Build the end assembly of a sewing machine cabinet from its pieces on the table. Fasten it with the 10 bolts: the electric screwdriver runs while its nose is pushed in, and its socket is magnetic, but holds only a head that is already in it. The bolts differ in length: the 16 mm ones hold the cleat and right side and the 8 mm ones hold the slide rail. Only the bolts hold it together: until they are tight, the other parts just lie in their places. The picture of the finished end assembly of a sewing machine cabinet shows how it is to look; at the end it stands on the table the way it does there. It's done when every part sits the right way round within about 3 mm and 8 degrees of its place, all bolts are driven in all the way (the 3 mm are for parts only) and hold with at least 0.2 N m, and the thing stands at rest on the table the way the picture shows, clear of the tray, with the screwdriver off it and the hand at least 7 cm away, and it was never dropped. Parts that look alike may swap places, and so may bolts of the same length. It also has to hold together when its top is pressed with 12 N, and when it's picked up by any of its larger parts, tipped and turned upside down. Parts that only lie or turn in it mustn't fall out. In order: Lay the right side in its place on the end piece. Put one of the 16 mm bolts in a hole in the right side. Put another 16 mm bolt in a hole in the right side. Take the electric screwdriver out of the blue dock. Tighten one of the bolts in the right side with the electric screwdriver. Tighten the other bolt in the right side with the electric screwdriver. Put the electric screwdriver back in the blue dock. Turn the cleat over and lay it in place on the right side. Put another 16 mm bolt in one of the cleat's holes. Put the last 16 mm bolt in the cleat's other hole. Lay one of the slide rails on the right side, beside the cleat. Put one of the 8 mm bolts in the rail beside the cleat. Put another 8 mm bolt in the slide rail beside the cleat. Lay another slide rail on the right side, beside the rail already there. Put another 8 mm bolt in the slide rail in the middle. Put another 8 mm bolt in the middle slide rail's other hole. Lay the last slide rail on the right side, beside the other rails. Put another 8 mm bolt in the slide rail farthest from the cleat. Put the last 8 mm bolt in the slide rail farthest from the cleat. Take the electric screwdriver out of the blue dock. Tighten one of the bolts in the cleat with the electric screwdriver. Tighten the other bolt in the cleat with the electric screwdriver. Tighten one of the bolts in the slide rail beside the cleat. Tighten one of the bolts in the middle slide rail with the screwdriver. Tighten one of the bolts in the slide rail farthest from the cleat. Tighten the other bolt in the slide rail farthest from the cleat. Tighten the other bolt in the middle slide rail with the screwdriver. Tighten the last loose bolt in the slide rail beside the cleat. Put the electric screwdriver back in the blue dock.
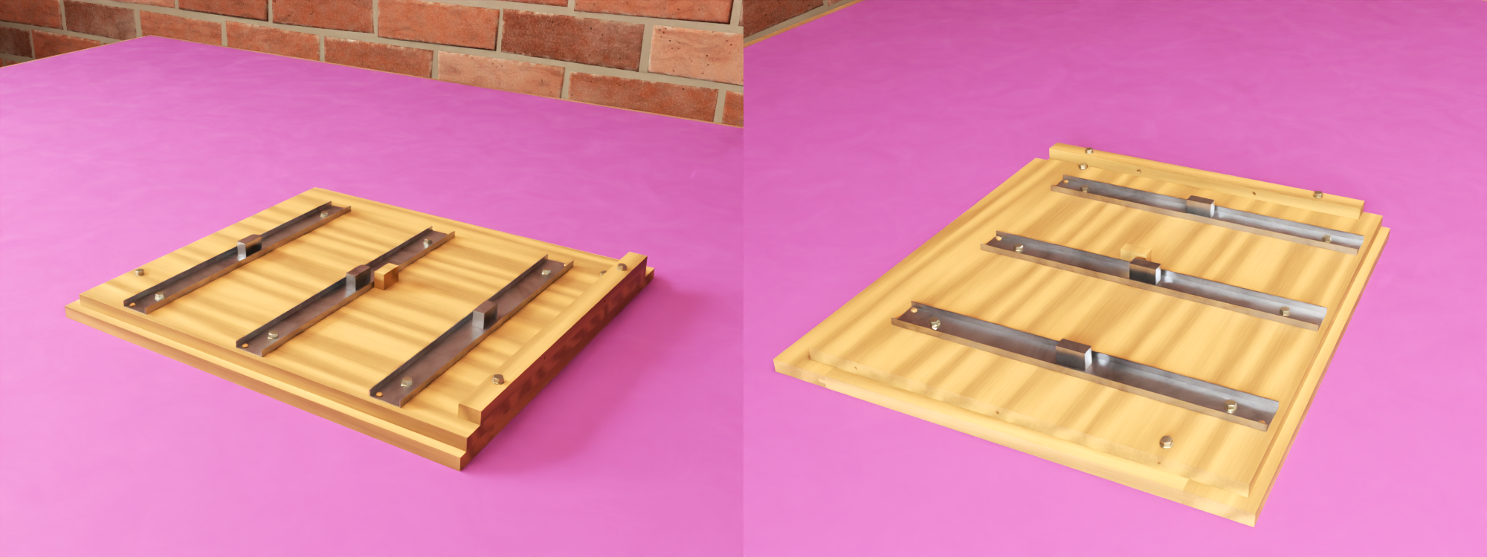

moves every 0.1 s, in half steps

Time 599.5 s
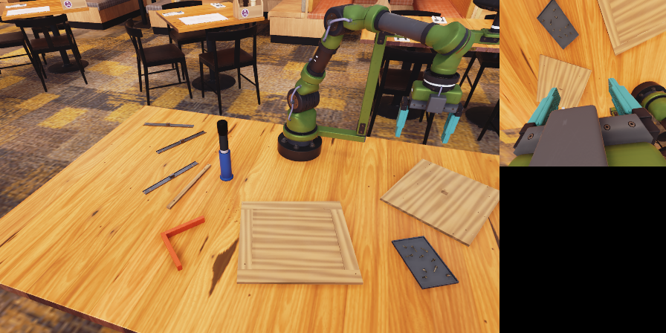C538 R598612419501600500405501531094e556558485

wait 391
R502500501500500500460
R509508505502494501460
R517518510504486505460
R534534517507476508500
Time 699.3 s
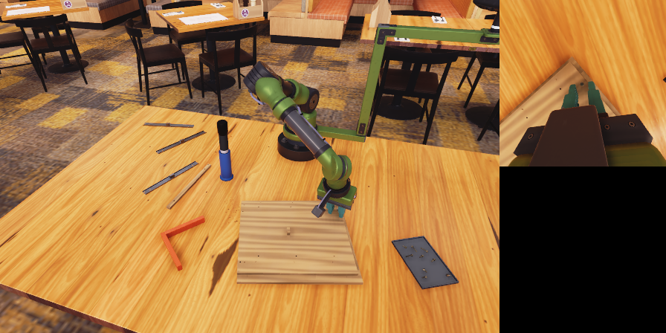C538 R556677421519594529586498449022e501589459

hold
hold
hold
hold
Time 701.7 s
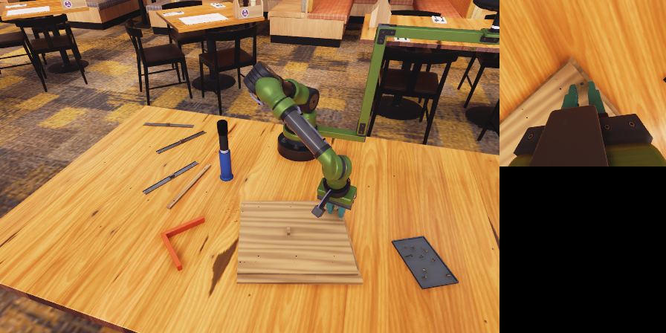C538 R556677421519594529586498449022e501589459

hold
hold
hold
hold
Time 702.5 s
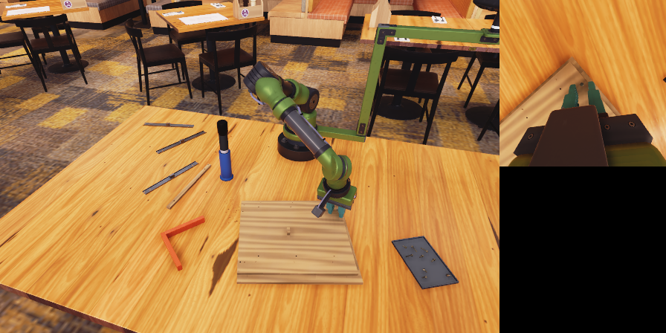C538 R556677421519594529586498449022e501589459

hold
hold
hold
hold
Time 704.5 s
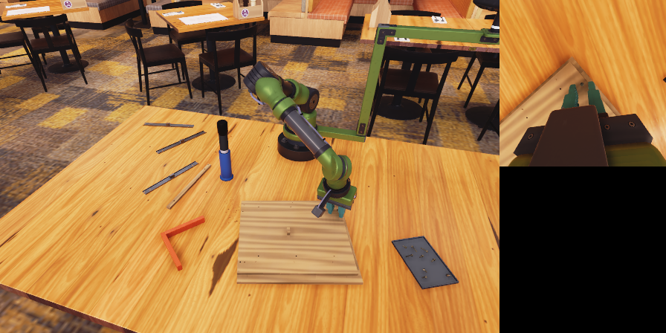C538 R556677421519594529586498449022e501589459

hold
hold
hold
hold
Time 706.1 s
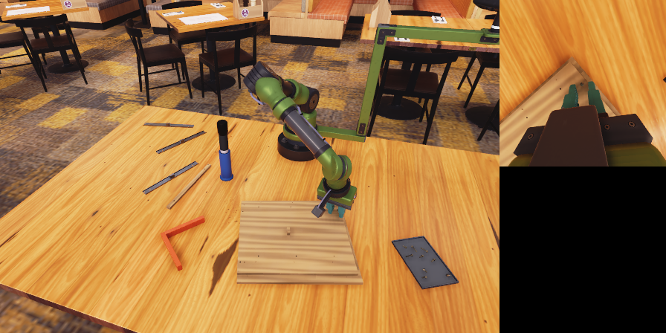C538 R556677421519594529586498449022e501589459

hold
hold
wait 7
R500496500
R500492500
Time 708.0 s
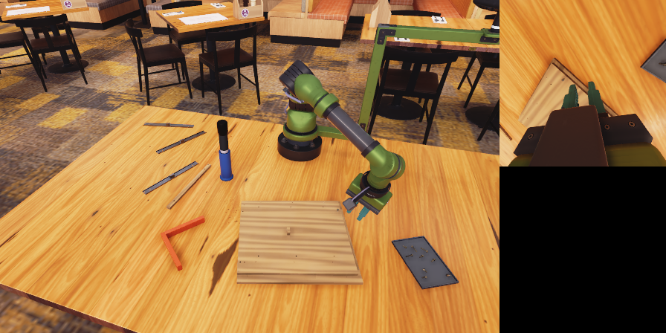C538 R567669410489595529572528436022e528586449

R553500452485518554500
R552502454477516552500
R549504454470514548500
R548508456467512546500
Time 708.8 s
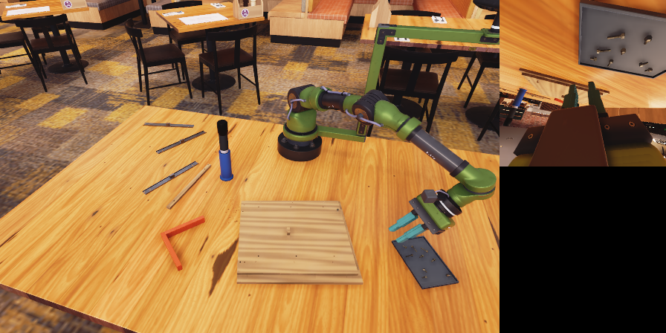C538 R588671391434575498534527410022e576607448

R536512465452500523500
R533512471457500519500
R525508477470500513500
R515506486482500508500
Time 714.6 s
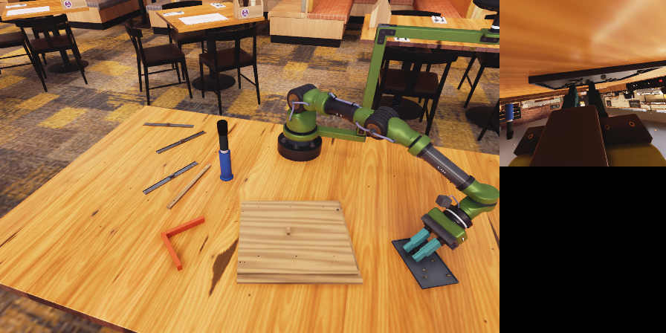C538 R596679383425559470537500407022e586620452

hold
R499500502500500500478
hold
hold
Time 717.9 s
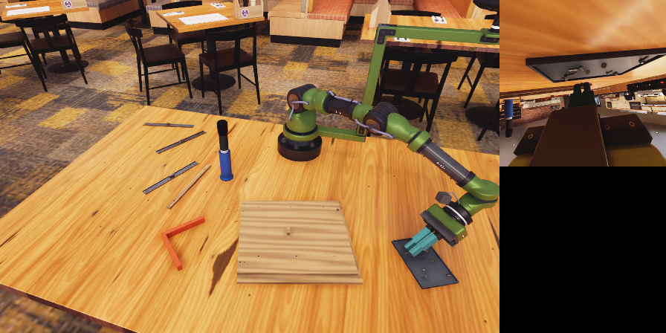C538 R594675383426561473536503407006e585616452

R446474497520508489500
R424476496528510484500
R411480495534512478500
R404484495534512473500
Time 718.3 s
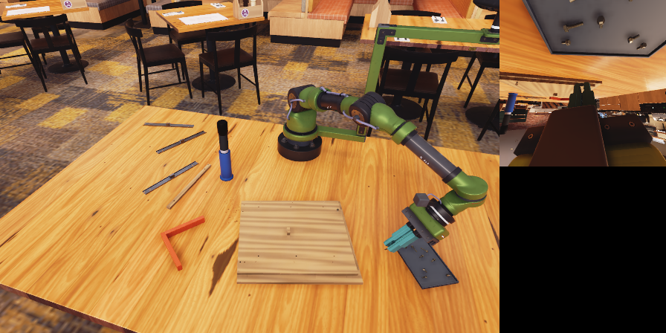C538 R577671382433574492531518407006e572606446

R401486496532510472500e404466475
R402488494529508470500
R402490494525508468500
R402490494519508467500
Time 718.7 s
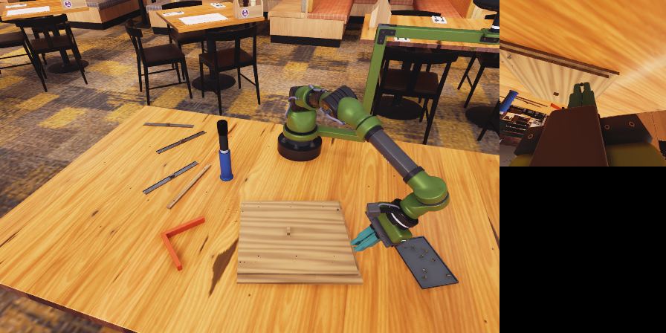C538 R556668382452587512531529410006e552600442

R402492494517506466500
R402494494514506464500
R402496494509506464500
R403498493503504463500e403502509
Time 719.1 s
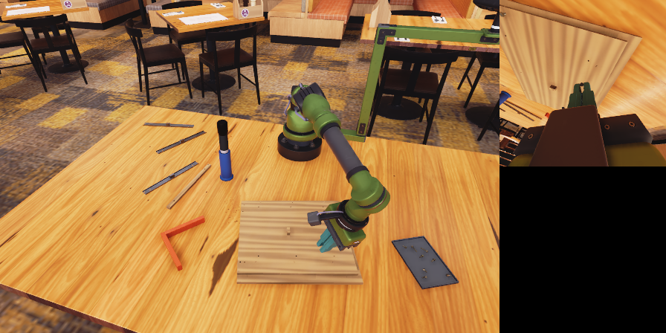C538 R535667380477595521535528411006e533597442

R403500493499504462500
R400504493496504463500
R401504492492504466500
R403506493489502466500
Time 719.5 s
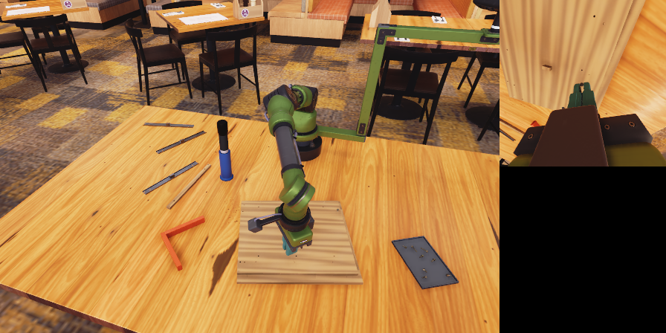C538 R514668379504598517538515409006e513600446

R403508493484502468500
R403508493481504468500
R407510493479504472500
R418516494481504477500
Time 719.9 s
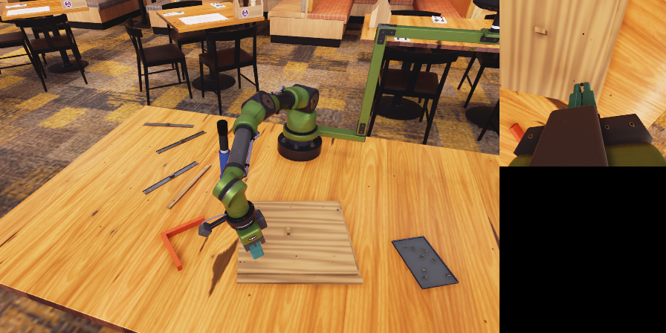C538 R494670377526597504537493408006e499606450

R436520495484502484500
R460522498490502490500
R479522500494500494500
R493518500
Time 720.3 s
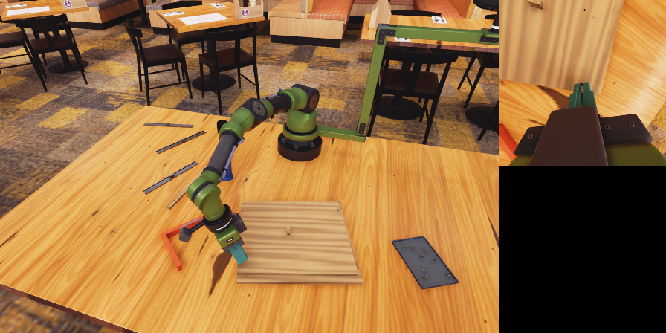C538 R487675377533594497536484408006e493612452

R497510501
hold
hold
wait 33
R500502500
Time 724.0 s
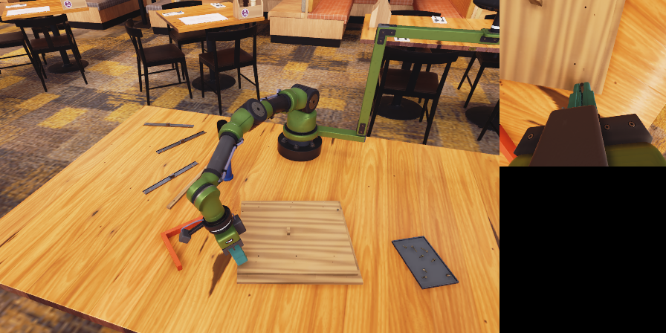C538 R486675377533595497536485408006e493612453

R500506500
R500506500
R500506500
R500504500
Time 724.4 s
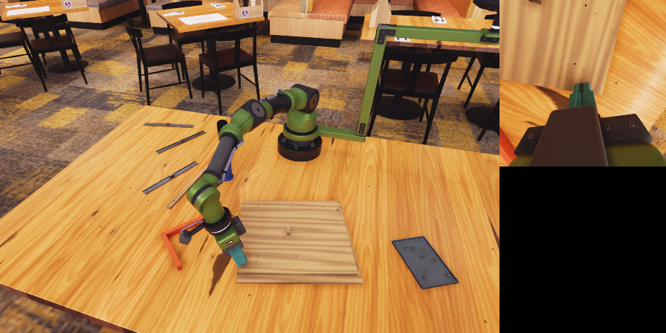C538 R486676377533595497536485408006e493613452

R500504500
hold
R500502500
hold
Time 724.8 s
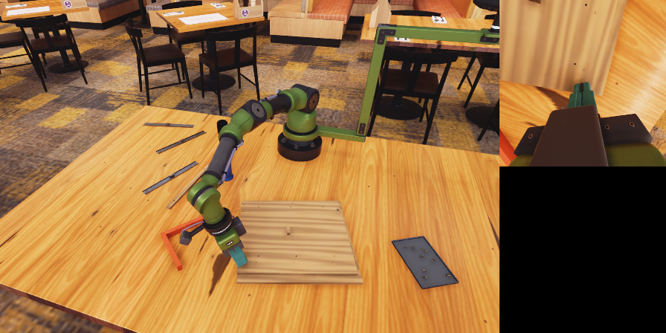C538 R487677377533595497536485408006e493613452

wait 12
R500502500
R502502501
R500504500
hold
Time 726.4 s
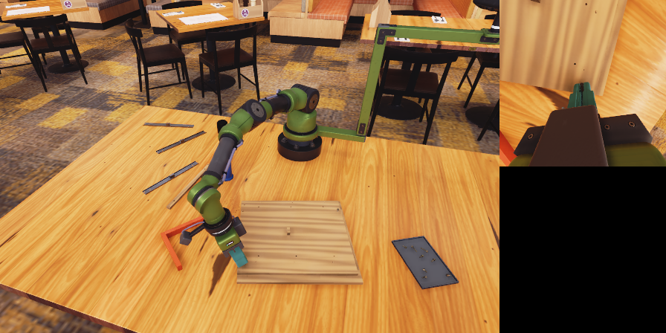C538 R487677377533594497536484408006e493613453

hold
hold
hold
hold
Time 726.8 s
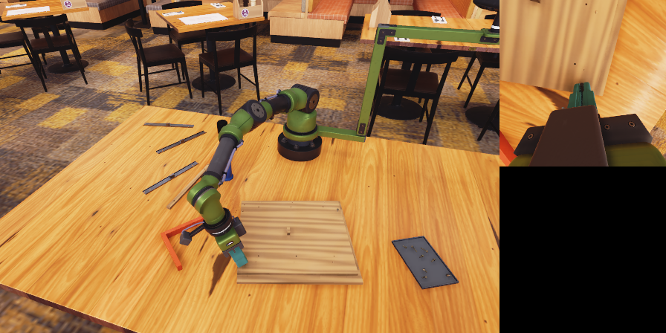C538 R487677377533594497536485408006e493613452

hold
hold
hold
hold
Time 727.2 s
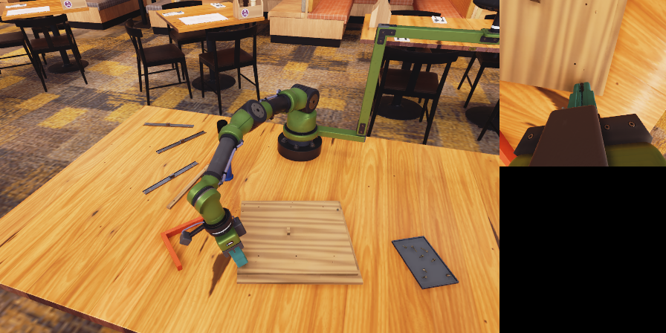C538 R487677377533594497536485408006e493613452

hold
hold
hold
hold
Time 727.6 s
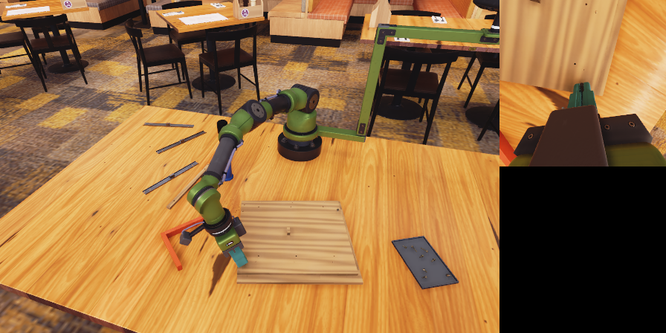C538 R487677377533594497536485408006e493613452

hold
R500502500500500500516
hold
hold
hold
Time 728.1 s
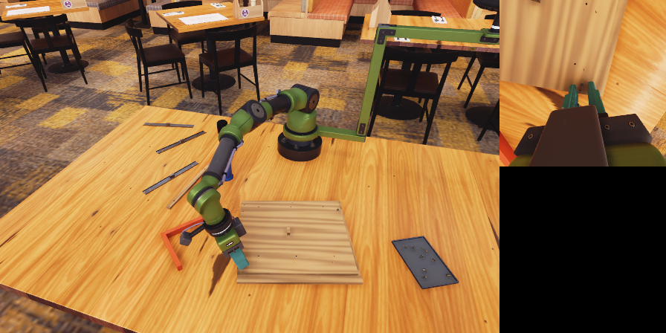C538 R487678377533594497536485408022e493613452

hold
hold
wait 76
R500498500
R500494500
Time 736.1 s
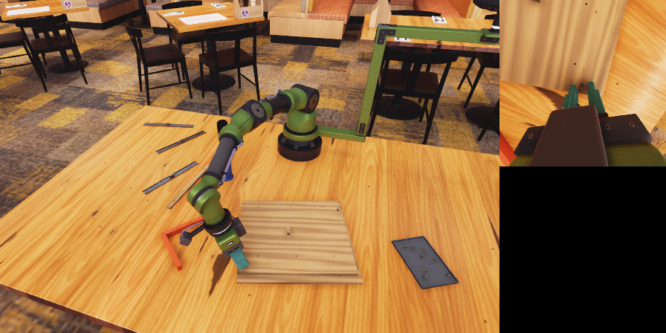C538 R487677377533594497536485408022e493613452

R499486502500502500500
R499476506500502500534
R495462520502504501500e480466527
R492450537503506502500
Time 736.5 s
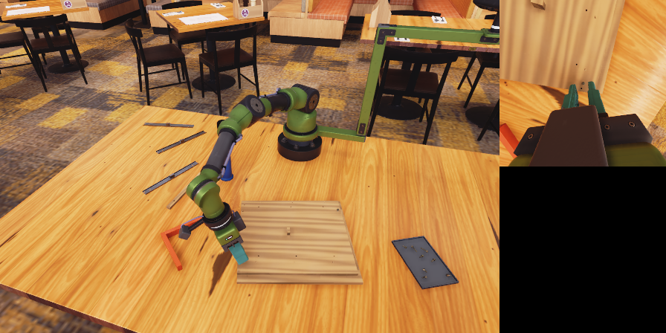C538 R486672379532595497535485407026e491609455

R489442559505510503500
R487438575507516504500
R483438585510520503500
R484438588511522502500
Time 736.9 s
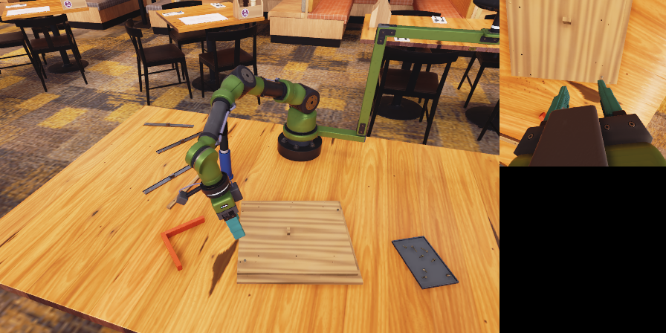C538 R483660394529596498525490404056e485593470

R486438589511526502500
R485438591511530502500
R484440592510532499500
R484442592511534497500
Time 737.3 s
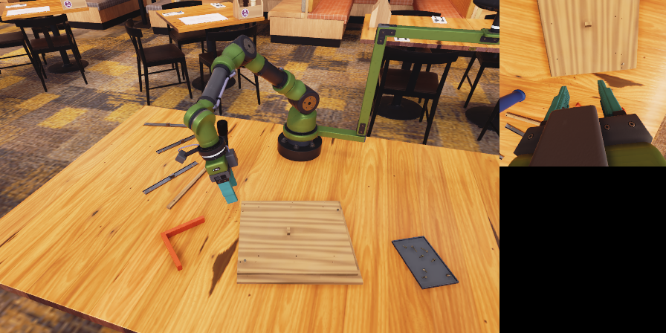C538 R480647413528596498504497400056e487577488

R484444592509538496500e552430567
R483444590507542495500e575426554
R482446591505546496500e585432544
R482446591503546495500e588444539
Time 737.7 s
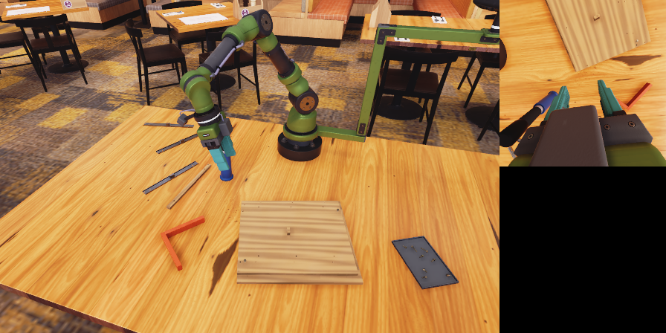C538 R477635433529596494474502404056e501562500

R482448591501548494500e588454532
R482450591498552492500e585464525
R481456593495554493500
R481462593492554493500
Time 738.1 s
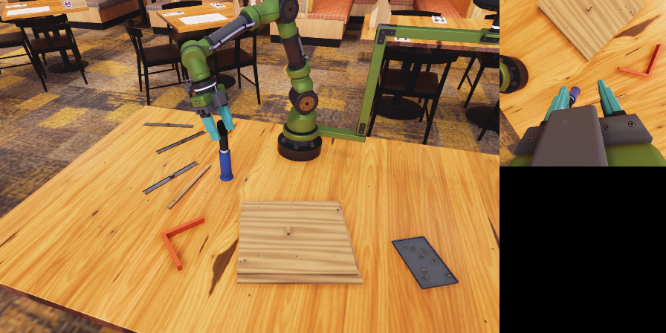C538 R473625452529594481440502420056e519554507

R482478591491554492500
R486494584488552493500
R490514566488542493500
R494534543491530495500
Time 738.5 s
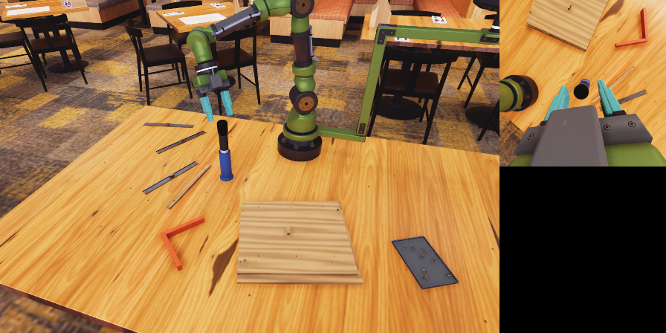C538 R470624470523590463415500447056e529552511

R499554518497518498500
R503566499
R506570490e478504485
R507570488500500500500
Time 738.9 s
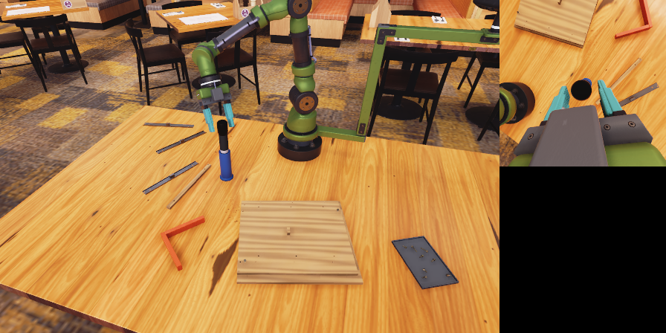C538 R470636471521589460411500454056e527552510

R509562489
R506550494
R503530495
R502518497
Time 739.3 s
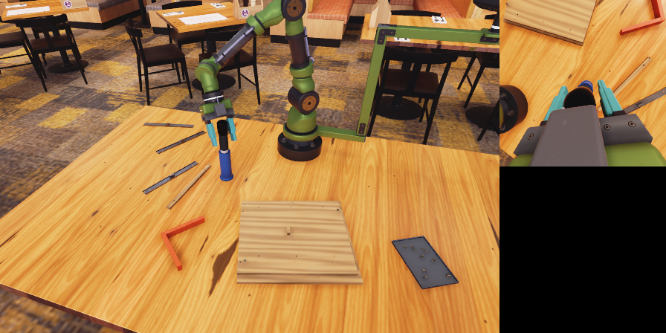C538 R471647469521589460411500454056e523553508

hold
R500502500
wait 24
R500500500500500500460
R500500500500500500460
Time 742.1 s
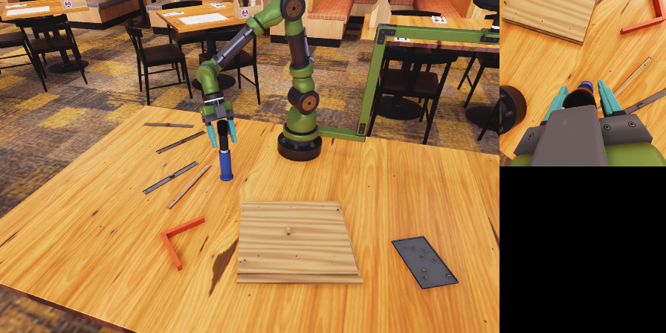C538 R472648469521589460411500454056e523553507

R500500500500500500460
R500500500500500500460
R500500500500500500490
R500500500500500500490
R500500500500500500490
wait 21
R500496500
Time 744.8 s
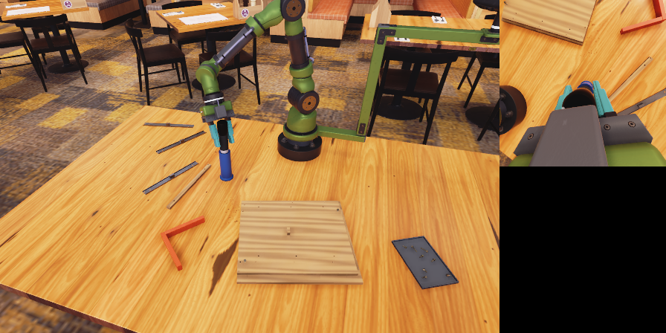C538 R472648469521589460411500454039e523553508

R500490500
R500476500
R500464500
R500446500
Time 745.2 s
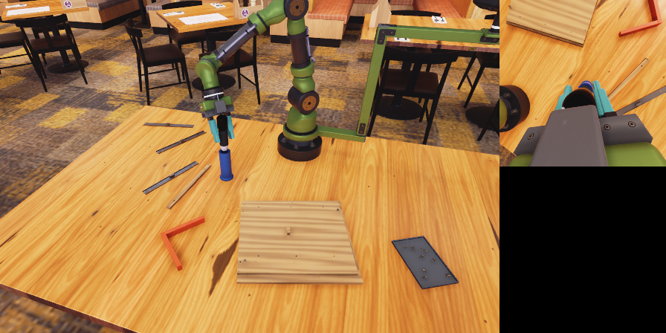C538 R472643469521589460411500454039e525552508

R498432499
R498420499
R499416497
R502420485
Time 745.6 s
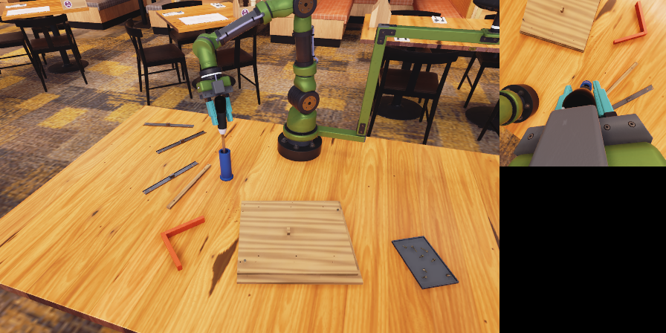C538 R472626469521589460411500454039e531551511

R507434465500498500500
R512454440500496500500
R516472419498496499500
R520488405498496499500
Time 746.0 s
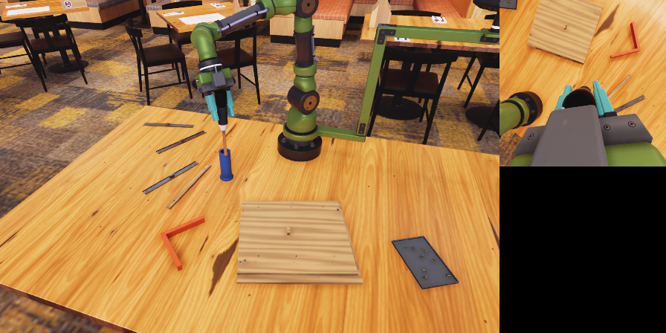C538 R474617455522589460412500452039e532551510

R522500397500496500500
R522508393500496500500
R521514395497496501500
R520518396497496501500
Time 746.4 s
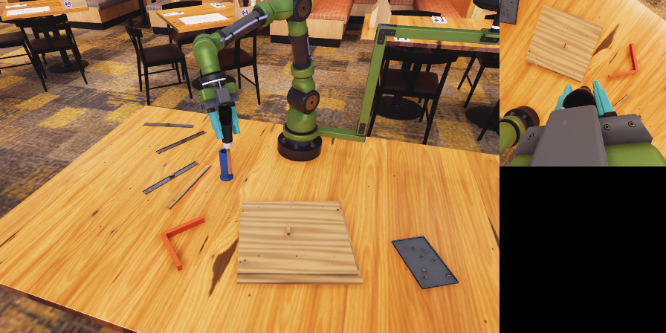C538 R479619432523589461414500449039e526553504

R520520396500496500500
R520524396500496500500
R519526398
R518528397497496501500
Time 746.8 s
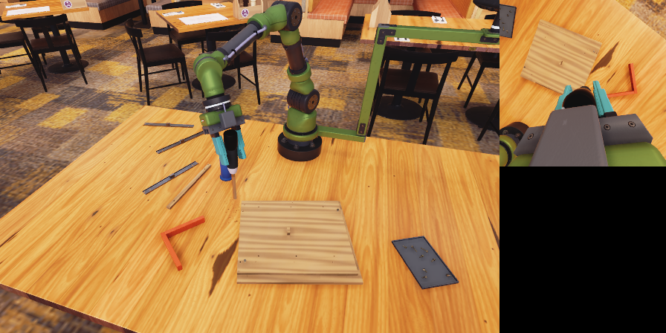C538 R483625411525589462415501447039e518557493

R520530396
R521534399499496502500
R520534401499496502500
R517534406500496500500
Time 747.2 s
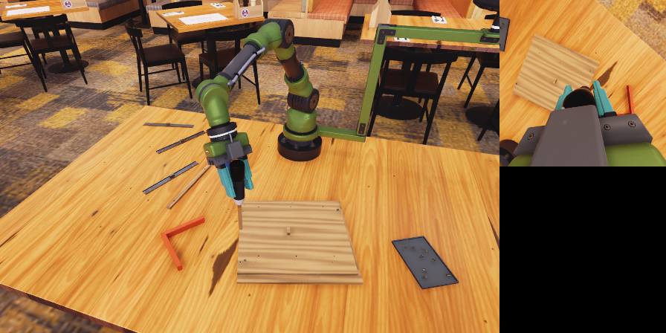C538 R488632389526589463417501444039e512564478

R515534414
R511532433497498501500
R508528454497498501500
R502520476
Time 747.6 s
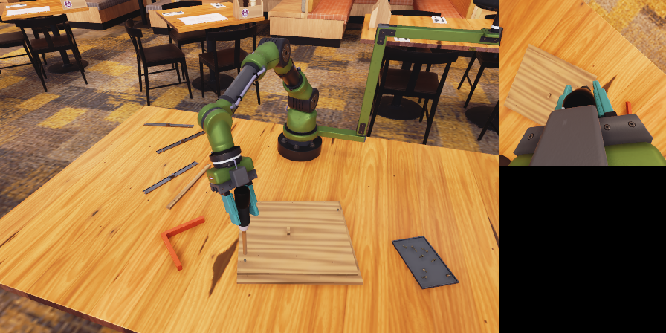C538 R490638376527589463418501443039e509573467

R500512493
hold
hold
hold
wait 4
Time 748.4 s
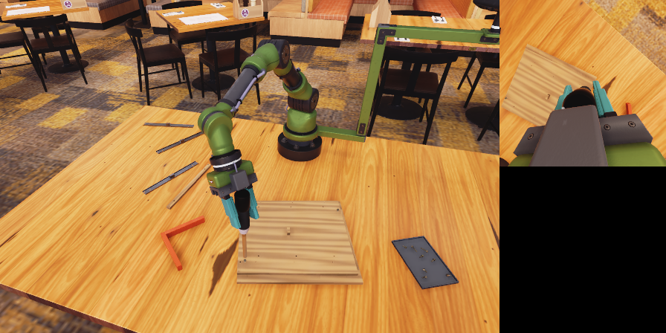C538 R490639376526589463418500443039e509574466

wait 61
R500500500
R500506500
R500510500
R500510500
R500508500
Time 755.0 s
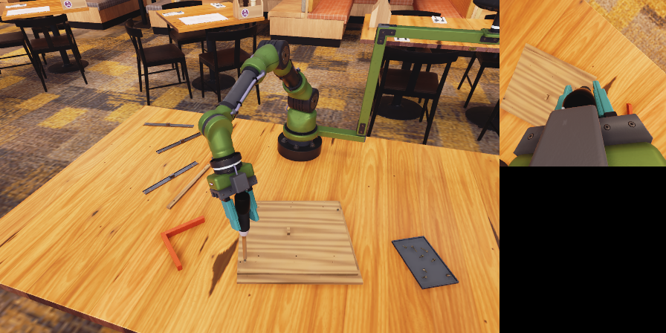C538 R490641376526589463418500443039e509575466

R500506500
hold
R498500499
hold
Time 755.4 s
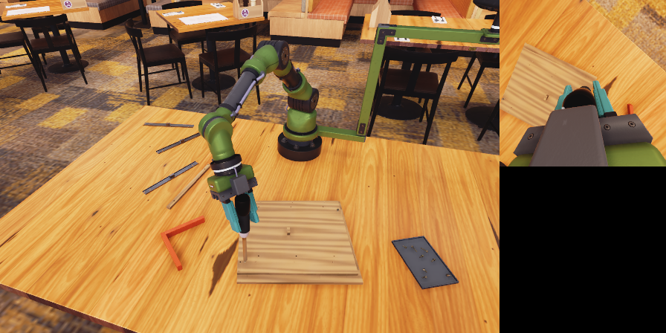C538 R490642376526589463418500443039e509575466

hold
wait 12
R501500503
hold
R499498502
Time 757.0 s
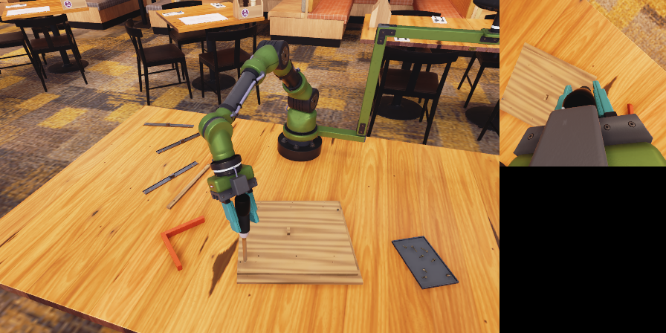C538 R490642376526589463418500443039e509575466

hold
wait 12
R501500498
R501502498
R501504498
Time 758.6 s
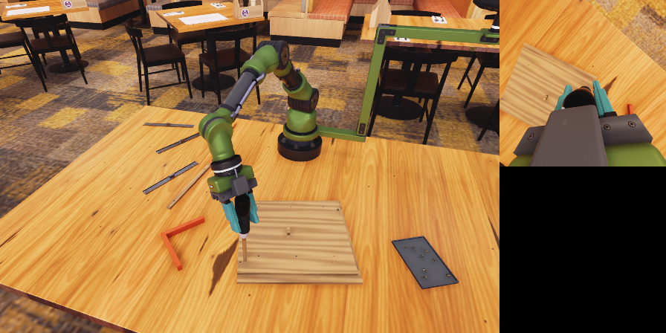C538 R490643376526589463418500443039e509575466

R500504500
R500506500
R500510500
hold
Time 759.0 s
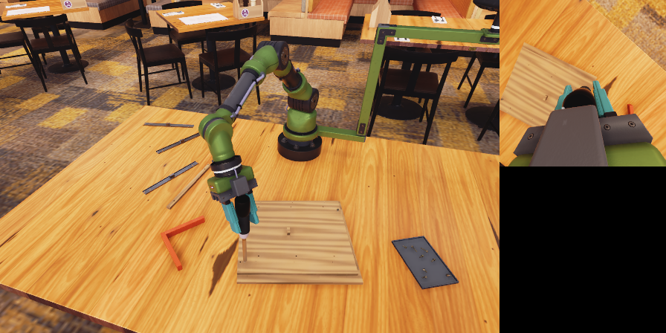C538 R490643376526589463418500443039e509575466

R500510500
R499510502
R501512503
R501512503
